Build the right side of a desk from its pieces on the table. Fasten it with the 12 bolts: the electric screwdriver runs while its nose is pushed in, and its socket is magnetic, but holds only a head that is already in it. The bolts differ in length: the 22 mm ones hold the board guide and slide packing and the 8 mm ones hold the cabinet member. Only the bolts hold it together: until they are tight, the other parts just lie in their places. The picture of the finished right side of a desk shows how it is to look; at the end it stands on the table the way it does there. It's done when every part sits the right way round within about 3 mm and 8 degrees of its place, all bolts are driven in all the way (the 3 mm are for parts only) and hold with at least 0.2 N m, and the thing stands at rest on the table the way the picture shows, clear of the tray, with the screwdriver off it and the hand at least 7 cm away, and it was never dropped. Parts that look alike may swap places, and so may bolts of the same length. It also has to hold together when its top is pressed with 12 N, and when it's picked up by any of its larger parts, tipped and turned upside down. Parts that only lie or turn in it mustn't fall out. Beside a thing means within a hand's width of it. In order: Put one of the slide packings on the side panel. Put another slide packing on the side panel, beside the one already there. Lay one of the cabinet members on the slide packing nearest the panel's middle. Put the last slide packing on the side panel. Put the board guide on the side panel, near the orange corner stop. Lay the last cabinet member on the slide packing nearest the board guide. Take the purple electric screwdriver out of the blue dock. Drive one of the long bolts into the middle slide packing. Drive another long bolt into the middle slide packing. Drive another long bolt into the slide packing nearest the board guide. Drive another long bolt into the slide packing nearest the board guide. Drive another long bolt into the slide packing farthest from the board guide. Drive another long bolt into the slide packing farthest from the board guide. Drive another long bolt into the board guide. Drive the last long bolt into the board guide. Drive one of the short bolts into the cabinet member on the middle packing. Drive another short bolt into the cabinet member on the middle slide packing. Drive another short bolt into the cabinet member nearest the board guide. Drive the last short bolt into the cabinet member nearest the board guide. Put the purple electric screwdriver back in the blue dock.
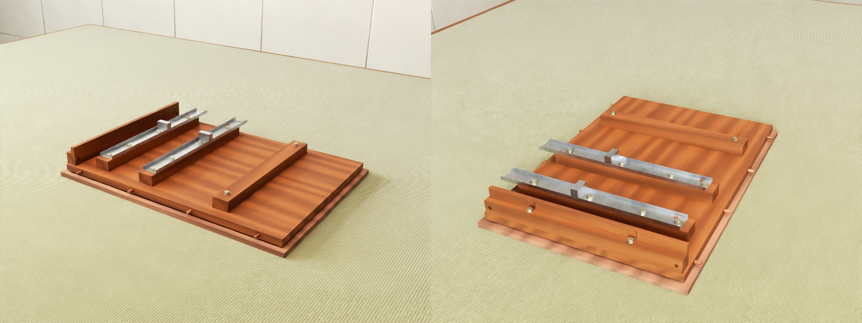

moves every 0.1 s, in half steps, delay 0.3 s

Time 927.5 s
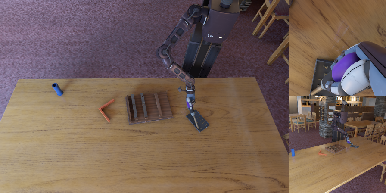C559 R585784396512538408507592539022t513523604i520555605m505559604r492536547l482535543e535709455

R502532508472496510500
R488526502478486510500
R480516496486478512500
R480492488502478516500
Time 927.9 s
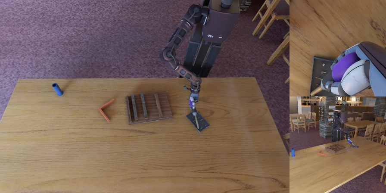C559 R588786398504530405500595530021t513523604i520555605m505559604r492536547l482535543e539715456

R490474482514482520500m500492498
R504468484518492522500
R522472490516504522500
R530488498506512518500t500514496
